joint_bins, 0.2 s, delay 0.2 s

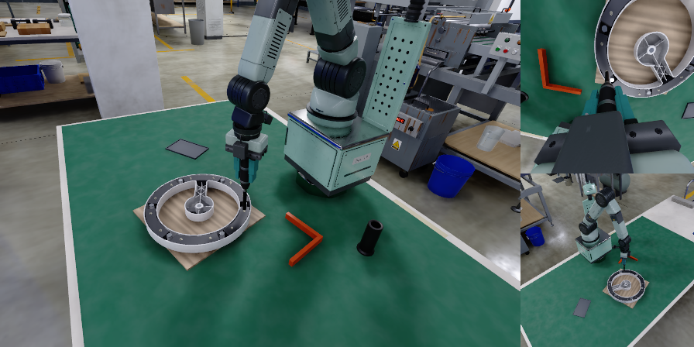R joints -12 29 0 130 0 22 -25, 350 43 170, -1 0 -100, 59 -81 0, 29. Camera 659 572 616, -45 -68 -58, -85 52 6

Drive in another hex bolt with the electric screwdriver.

144 123 129 138 126 123 114 1
